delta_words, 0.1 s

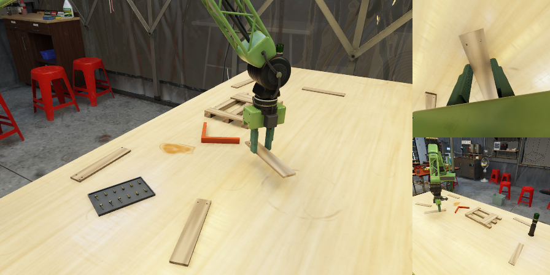R 162 454 807, 0 100 0, 92 0 38, 37. Base. Camera 506, 0 45 89, 100 0 0

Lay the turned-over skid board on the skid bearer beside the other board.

R right 6 up 9 away 14 ccw 16 close 10
